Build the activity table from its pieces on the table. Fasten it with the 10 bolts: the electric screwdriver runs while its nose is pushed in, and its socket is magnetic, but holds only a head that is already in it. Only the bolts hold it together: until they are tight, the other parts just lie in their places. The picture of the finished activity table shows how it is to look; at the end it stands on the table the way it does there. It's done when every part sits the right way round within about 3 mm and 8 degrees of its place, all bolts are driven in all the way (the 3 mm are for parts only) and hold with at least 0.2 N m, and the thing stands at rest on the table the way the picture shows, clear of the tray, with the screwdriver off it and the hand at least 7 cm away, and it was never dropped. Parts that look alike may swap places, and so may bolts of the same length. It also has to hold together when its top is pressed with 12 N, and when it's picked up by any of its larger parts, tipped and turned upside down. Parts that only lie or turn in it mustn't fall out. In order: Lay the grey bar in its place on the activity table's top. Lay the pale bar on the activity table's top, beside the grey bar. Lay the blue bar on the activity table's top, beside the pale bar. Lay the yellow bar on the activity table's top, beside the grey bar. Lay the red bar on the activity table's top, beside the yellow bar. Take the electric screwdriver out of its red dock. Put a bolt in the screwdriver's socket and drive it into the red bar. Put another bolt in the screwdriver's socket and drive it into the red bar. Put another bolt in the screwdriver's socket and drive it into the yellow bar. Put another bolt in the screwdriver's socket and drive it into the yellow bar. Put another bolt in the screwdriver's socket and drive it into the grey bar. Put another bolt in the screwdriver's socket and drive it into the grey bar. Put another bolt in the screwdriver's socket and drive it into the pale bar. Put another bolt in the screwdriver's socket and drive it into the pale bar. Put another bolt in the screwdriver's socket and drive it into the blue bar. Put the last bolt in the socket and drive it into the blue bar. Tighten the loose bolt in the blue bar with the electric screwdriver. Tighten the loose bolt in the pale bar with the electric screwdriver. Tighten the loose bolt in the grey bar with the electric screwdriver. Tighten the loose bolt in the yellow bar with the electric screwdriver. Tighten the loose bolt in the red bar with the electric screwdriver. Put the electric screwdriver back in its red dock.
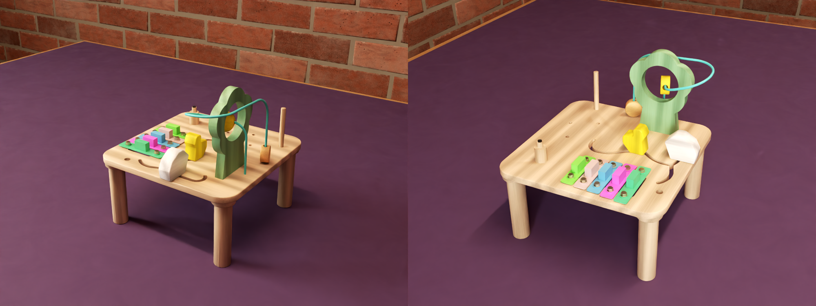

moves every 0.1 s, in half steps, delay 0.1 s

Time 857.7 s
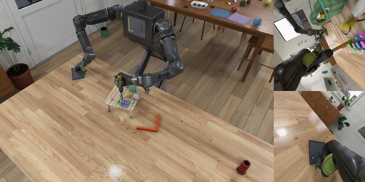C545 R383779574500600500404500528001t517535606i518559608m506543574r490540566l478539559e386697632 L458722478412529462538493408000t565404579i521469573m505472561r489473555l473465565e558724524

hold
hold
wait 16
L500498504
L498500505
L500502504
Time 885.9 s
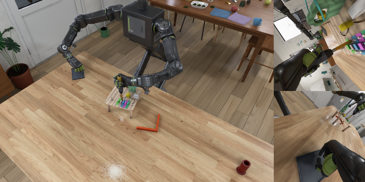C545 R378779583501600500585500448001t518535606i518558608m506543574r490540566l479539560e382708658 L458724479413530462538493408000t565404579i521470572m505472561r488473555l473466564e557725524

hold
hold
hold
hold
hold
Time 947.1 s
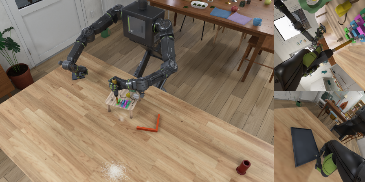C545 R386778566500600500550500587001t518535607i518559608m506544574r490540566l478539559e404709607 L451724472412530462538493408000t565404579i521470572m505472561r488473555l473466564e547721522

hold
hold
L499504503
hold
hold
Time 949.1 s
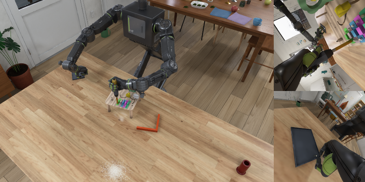C545 R386778566500600500550500587001t518535607i518559608m506544574r490540566l478539559e404709607 L451724472412530462538493408000t565404579i521470572m505472561r488473555l473466564e547721522

R500498504500494500500
R500498504500488500500
R502498504500480500500
R502498504500472500500
R500498504500468500500
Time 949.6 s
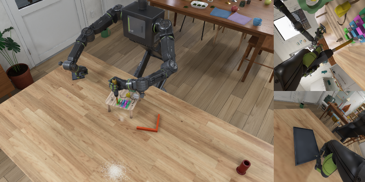C545 R386779566500600501542499591003t518534607i518560608m506544574r490540566l478539559e404709607 L451724472412530462538493408000t565404579i521470572m505472561r488473555l473466564e547721522

R498498505500466500500
R500498504500466500500
R500498504500466500500
R498498505498466501500
R499498507498466501500
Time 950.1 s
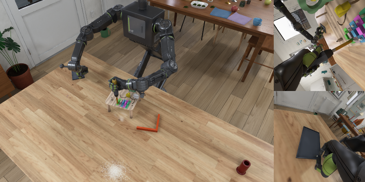C545 R386779567500600501512499599003t518534607i518560608m506544574r490540566l478539559e402706609 L451724472412530462538493408000t565404579i521470572m505472561r488473555l473466564e547721522

R499498507500466500500
R498498505500466500500
R500500504500466500500
R500500504500468500500
R500502504500474500500
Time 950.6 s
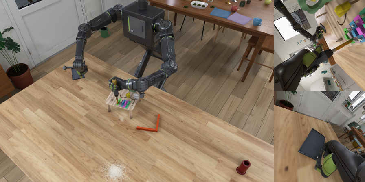C545 R385779568500600500480500598003t518534607i518560608m506544574r490540566l478539559e398703612 L451724472412530462538493408000t565404579i521470572m505472561r488473555l473466564e547721522

R497502504500480500500
R499506503500488500500
R498510501
R498510505
R496504509500500500500
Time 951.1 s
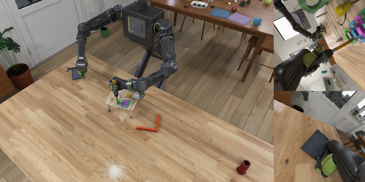C545 R385780569500600500464500593003t518534607i518560608m506544574r490540566l478539559e397703614 L451724472412530462538493408000t565404579i521470572m505472561r488473555l473466564e547721522

R495500512
R494498510
R496498509
R497500511
R495500512
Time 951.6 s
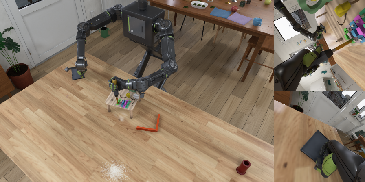C545 R383781571500600500464500593003t518534607i518560608m506544574r490540566l478539559e396703615 L451724472412530462538493408000t565404579i521470572m505472561r488473555l473466564e547721522

R495500512t500502500i500499500
R498492510t500502499i500498499m500500499
R503482505t500502499m500500497r500500498l501500498
R507480501r500500497
R510484502m500500497l500500498
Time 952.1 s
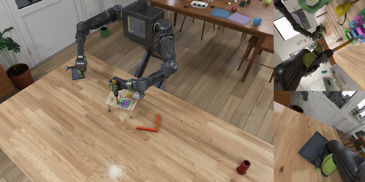C545 R383780573500600500464500593001t518535606i518559607m506544573r490540565l479539559e394702618 L451724472412530462538493408000t565404579i521470572m505472561r488473555l473466564e547721522

R509490504r500500498l500501498
hold
Rt500499501i500501501m500500502r500500502l500500502
Rr500500502l500499503
Rm500500502r500500502
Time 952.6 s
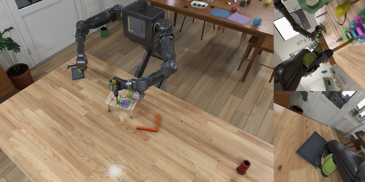C545 R384778573500600500464500593000t518536606i518558607m506544571r490540563l479540557e394701618 L451724472412530462538493408000t565404579i521470572m505472561r488473555l473466564e547721522

Rm500500502r500500502
hold
hold
hold
hold
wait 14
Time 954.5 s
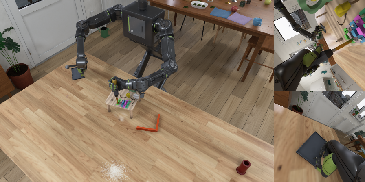C545 R384778573500600500464500593002t518535607i519559608m506544574r490540566l478539559e394701618 L451724472412530462538493408000t565404579i521470572m505472561r488473555l473466564e547721522

hold
hold
hold
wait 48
R501490502500496500500
R501472502500490500500
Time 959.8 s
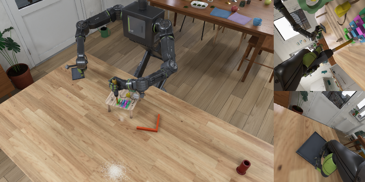C545 R384778573500600500464500593002t518535607i519559608m506544574r490540566l478539559e394701618 L451724472412530462538493408000t565404579i521470572m505472561r488473555l473466564e547721522

R499450503500484500500e491462509
R498428501500476500500
R500414500500468500500e491428513
R503408501500466500500
R504412500500466500500
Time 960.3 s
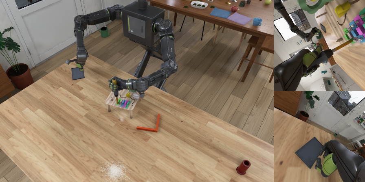C545 R384764573500600500448500585002t518535607i519559608m506544574r490540566l478539559e391689621 L451724472412530462538493408000t565404579i521470572m505472561r488473555l473466564e547721522

R505430502502470499500
R504458500500472500500
R503508501500474500500
R501546502500476500500
R499560503500478500500
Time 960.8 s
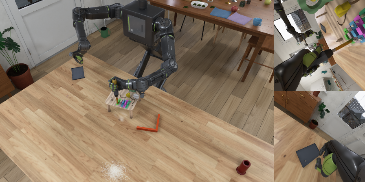C545 R385750573500600500426500567002t518535607i519559608m506544574r490540566l478539559e389679626 L451724472412530462538493408000t565404579i521470572m505472561r488473555l473466564e547720522

R498560501500478500500
R501560502500478500500
R503562501500478500500
R503562501500478500500
R501556502498480501500
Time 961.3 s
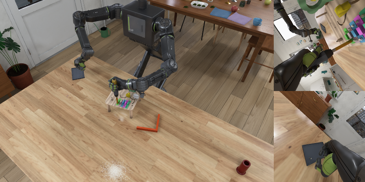C545 R385768573500600501414499550002t518535607i519559608m506544574r490540566l478539559e389687626 L451724472412530462538493408000t565404579i521470572m505472561r488473555l473466564e547720522

R501546502498482501500
R501532502500488500500
R501516502500494500500
hold
hold
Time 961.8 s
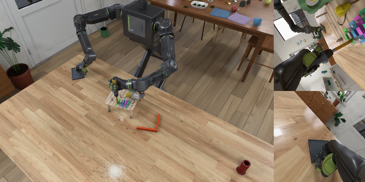C545 R385779573500600501408499538002t518535607i519559608m506544574r490540566l478539559e389692625 L451724472412530462538493408000t565404579i521470572m505472561r488473555l473466564e547720522

hold
hold
hold
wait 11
R496502497
R488508490500498500500
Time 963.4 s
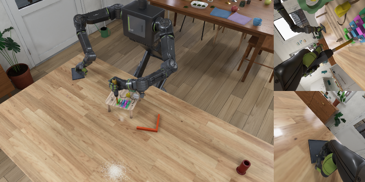C545 R385779573500600501408499538002t518535607i519559608m506544574r490540566l478539559e389692625 L451724472412530462538493408000t565404579i521470572m505472561r488473555l473466564e547720522

R488512490
R492514497
R498512501
R500508500
R501504502
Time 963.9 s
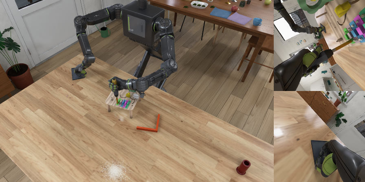C545 R383782571500600501407499537002t518535607i519559608m506544574r490540566l478539559e389694624 L451724472412530462538493408000t565404579i521470572m505472561r488473555l473466564e547720522

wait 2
Rt500501500i500499500
Rt499504500i500495500
hold
Ri501495500
Rt500502500i500495500
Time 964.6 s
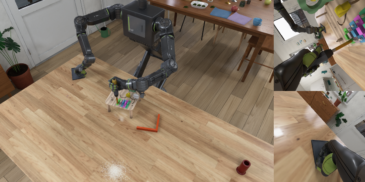C545 R383783571500600501407499537000t517538606i519556608m506544574r490540566l478539559e390695624 L451724472412530462538493408000t565404579i521470572m505472561r488473555l473466564e547720522

Rt500503500i500496500
Rt500501500i500500501
Rt500501498i500498498r500500499
Rt501502497i501497497m500500497r500500497l501501498
R500496500t501502498i501497498
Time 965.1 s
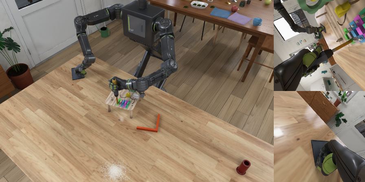C545 R383782571500600501407499537000t517540607i519553608m507544574r490540566l478539559e390695624 L451724472412530462538493408000t565404579i521470572m505472561r488473555l473466564e547720522

R500486500m500500497r500500497l501500497
R501476502t500502500m500500497r500500497l500500498
R500474504i500498499m500500497l500500498
R499478503r500501498
hold
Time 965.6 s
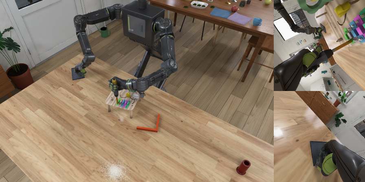C545 R383779571500600501407499537000t518539606i519552608m507544569r490540561l479540555e389693625 L451724472412530462538493408000t565404579i521470572m505472561r488473555l473466564e547720522

Rr500501500
Rt500501500m500500501
hold
Rl500500501
hold
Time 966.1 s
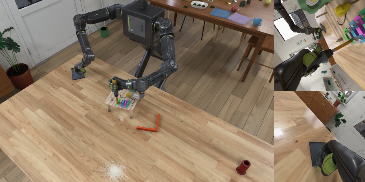C545 R383778571500600501407499537000t517539606i519552608m507544569r490541561l479540555e389692625 L451724472412530462538493408000t565404579i521470572m505472561r488473555l473466564e547720522

Rr500500501
hold
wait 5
R501496502499502498500 L502500504
R499490503498506492500 L506496504
R495484503497514486500 L503494505498500496500
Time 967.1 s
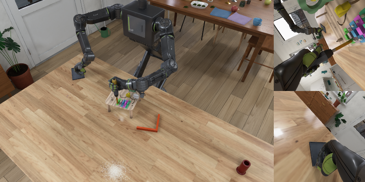C545 R383778571500600501407500538000t517539606i519552608m507544569r490541562l478540556e389692625 L451724472412530462538493408000t565404579i521470572m505472561r488473555l473466564e547720522

R496480505496520479500 L486500512493500481500
R498476505496524475500 L471506517487500471500
R500474504495526473500 L464510518486500464500
R504476503497526472500 L463512516488500463500
R511480499497524472500 L463514516488500463500
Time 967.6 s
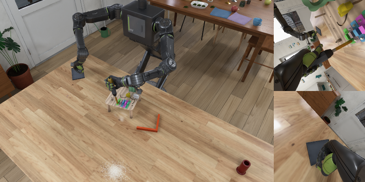C545 R383773572519598496418518554000t517539606i519552608m507544569r490541562l478540556e386691630 L446726474418542460535480409000t565404579i521470572m505472561r489473555l473466564e544716520

R514482497497526472500 L471508515488498468500
R513482500499526471500 L487492509493498481500
R514480502500524473500 L498472505
R518480500500524473500 L504456507501504502500
R518480500502526472500 L499442516503508505500
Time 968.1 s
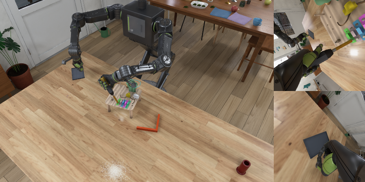C545 R387767570541590487440538571000t517539606i519552608m507544569r490541562l478540556e386692632 L440727476429554455530466411000t565404579i521470572m505472561r489473555l473466564e536709519

R516482501502526472500 L493430530504512507500
R515482499501524470500 L486430552506514508500e494480496
R515482499501524470500 L482442570507516510500
R516482501503524471500 L479458582505516511500
R516480501503524471500 L475472591505514511500
